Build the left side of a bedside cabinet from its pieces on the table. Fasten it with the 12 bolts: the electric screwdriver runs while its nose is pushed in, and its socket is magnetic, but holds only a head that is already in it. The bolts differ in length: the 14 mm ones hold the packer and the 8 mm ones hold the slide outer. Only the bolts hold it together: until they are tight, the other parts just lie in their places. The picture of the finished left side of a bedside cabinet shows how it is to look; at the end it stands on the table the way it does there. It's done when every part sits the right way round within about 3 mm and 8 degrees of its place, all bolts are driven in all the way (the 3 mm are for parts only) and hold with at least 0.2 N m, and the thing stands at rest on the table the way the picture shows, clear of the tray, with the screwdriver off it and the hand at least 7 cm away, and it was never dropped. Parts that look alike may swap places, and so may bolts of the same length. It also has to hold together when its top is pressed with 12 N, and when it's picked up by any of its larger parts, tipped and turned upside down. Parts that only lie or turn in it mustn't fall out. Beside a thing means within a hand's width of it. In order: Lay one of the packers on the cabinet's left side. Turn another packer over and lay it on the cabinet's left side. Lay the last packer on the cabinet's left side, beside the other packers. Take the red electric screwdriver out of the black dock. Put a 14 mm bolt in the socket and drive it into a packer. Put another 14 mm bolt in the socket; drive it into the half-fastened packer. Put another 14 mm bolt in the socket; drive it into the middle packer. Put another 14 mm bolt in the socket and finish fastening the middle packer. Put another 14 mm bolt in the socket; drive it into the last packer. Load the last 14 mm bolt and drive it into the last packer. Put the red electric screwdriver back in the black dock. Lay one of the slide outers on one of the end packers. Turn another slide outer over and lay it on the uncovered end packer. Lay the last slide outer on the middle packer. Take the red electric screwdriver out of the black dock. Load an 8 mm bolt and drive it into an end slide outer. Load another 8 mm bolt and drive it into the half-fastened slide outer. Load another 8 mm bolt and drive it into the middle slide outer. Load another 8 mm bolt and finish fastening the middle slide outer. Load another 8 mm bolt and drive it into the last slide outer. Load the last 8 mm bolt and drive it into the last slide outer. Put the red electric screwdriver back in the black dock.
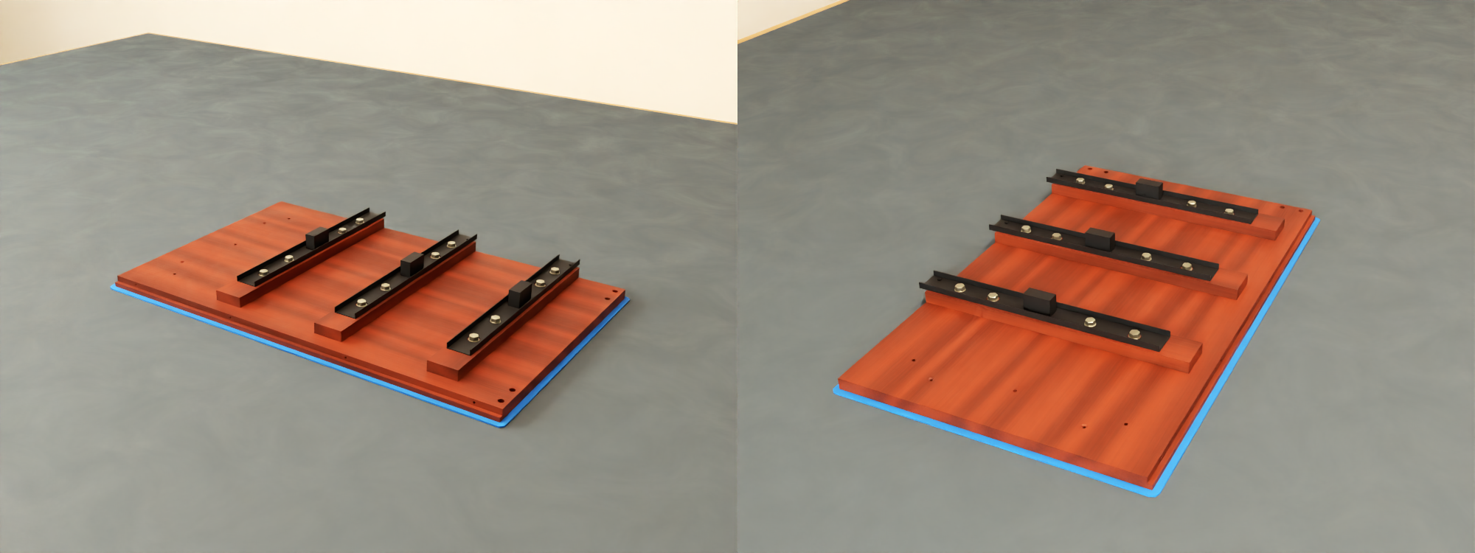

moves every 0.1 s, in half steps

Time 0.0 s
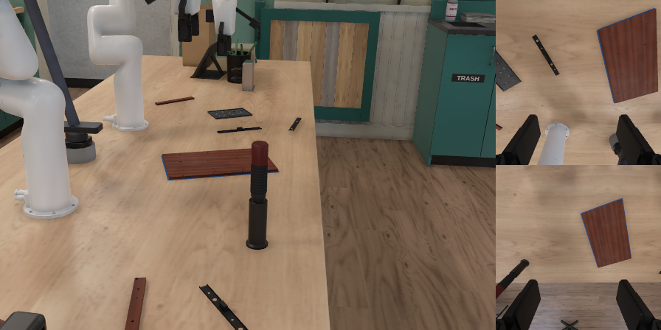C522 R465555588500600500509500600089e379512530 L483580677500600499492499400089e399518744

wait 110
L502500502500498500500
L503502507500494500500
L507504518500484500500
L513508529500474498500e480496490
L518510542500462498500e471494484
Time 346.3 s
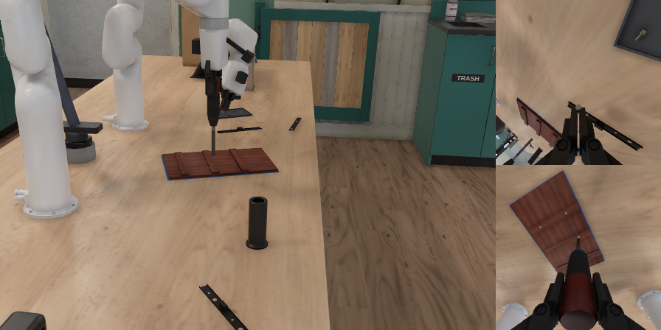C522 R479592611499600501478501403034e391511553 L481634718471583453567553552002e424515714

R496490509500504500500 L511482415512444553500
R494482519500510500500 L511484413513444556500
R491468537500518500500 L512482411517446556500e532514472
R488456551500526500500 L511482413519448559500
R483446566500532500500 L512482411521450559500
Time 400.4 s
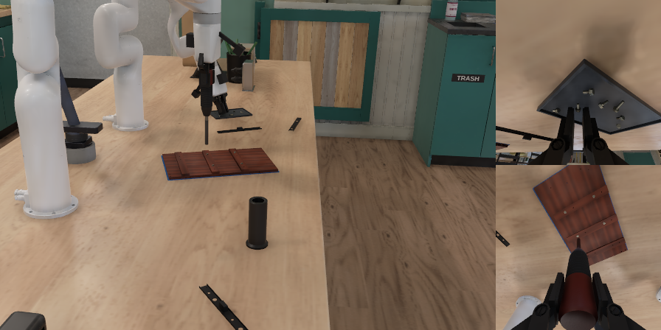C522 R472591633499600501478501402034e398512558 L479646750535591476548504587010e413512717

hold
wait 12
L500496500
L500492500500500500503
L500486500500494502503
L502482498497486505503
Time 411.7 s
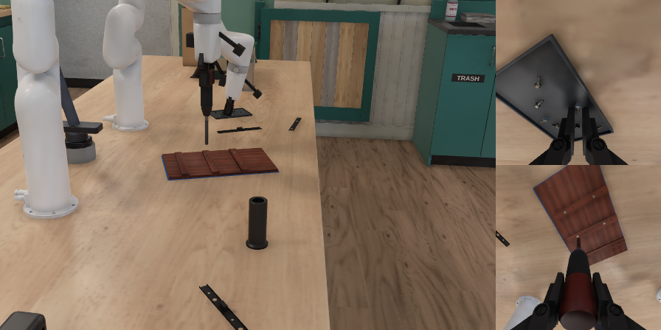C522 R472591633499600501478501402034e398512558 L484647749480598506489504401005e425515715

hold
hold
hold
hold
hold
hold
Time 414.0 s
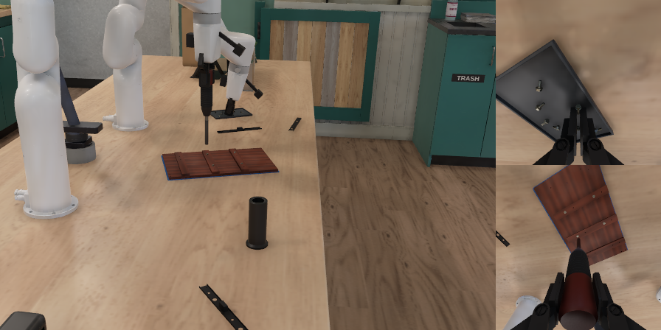C522 R472591633499600501478501402034e398512558 L485647749480598506489504401003e426515715

hold
L500502500
hold
hold
hold
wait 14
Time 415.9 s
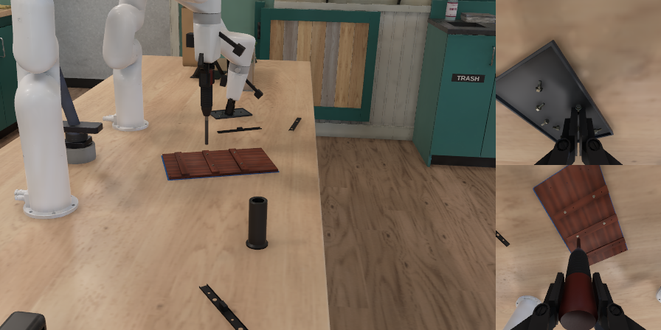C522 R472591633499600501478501402034e398512558 L485647749480598506489504401002e426515715

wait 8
L500496500
L500490498
L501478494498504502500
L501468486495510503500
L504464470486522507500
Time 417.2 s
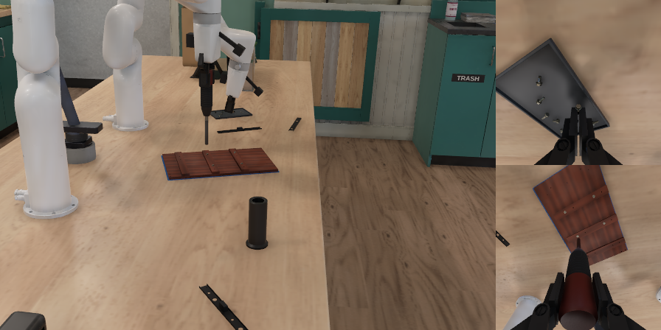C522 R472591633499600501478501402034e398512558 L485643748480598505486502401002e423514715

L502470449477534512500
L502476431466546516500
L504482419458554516500
L504486411452558515500
L502484409449560512500
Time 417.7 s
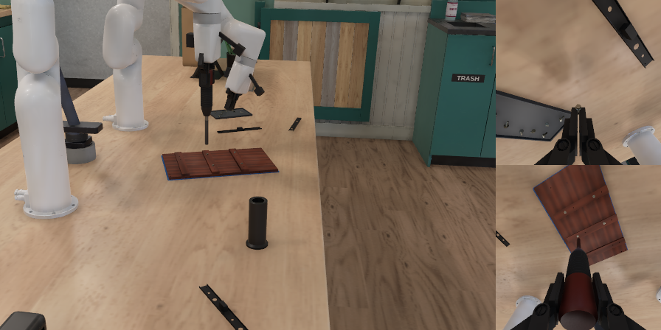C522 R472591633499600501478501402034e398512558 L485637730467593488449471419002e424515714

L502482407447558510500
L502484407444556507500
L505484405440554502500
L506482411441550500500
L506482409438550496500e540520492
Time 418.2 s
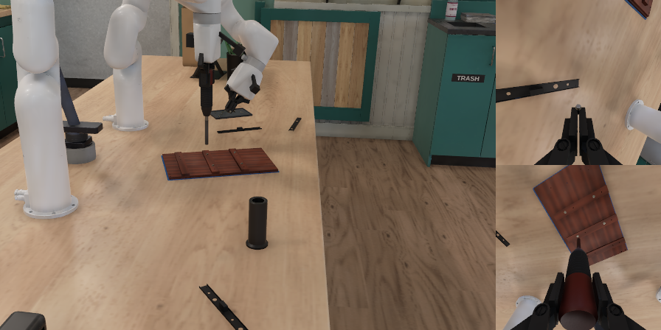C522 R472591633499600501478501402034e398512558 L486632706452580466422442474002e432518712

L506484409436546493500
R501490504500506500500 L506486411435542491500
R500478510500512500500 L506484409433542489500
R496454518500526500500 L506484409431538486500
R493434523500540500500 L504482409430534484500
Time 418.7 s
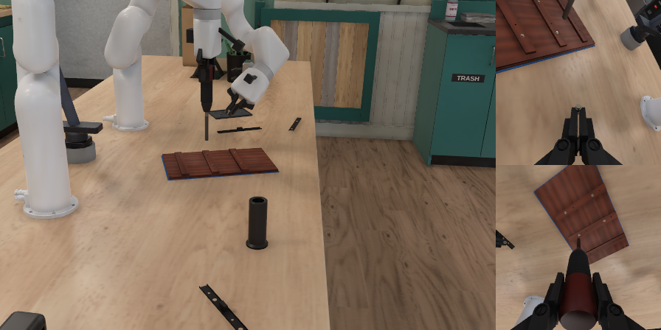C522 R472587635499600501469501405034e399512558 L488628683441560446420454538002e442524712

R496418530500550500500 L503484413432530482500
R497416536500554500500 L505486413433526480500
R502432539500548500500 L498488420442520482500
R511452539500538500500 L488490428456514487500
R520480533500522502500 L479492441473508493500
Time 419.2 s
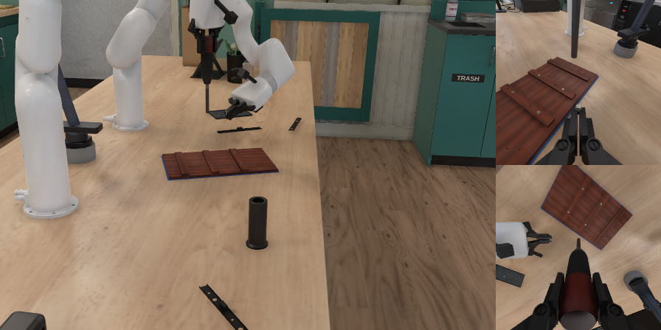C522 R472569644500600502433501426034e403514562 L487624662435538434428495569002e449530712

R524498531500510500500 L473498454486502497500
R521504527 L474500468494500499500
R513504517500500500500 L482498480
R509500508 L489498492
hold
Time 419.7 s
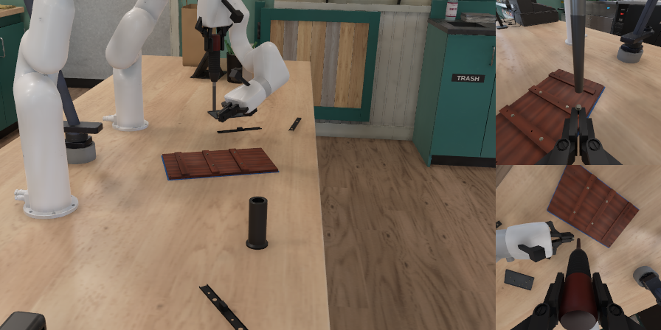C522 R477570649500600501430501429034e410517566 L482624655434535433429501570002e448529710

hold
hold
hold
hold
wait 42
R504500503
